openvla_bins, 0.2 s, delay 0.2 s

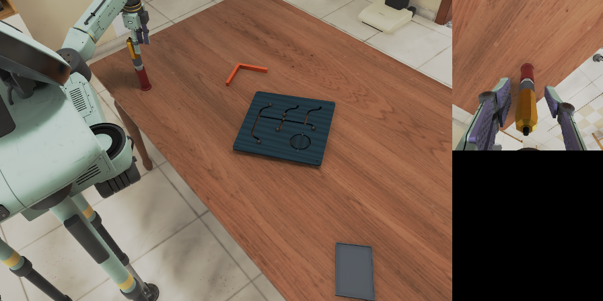R -319 -396 1438, 1 63 78, -21 76 -61, 52. Base. Camera 1014, -11 -64 -76

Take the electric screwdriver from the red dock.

120 133 138 128 128 128 110 128 128 128
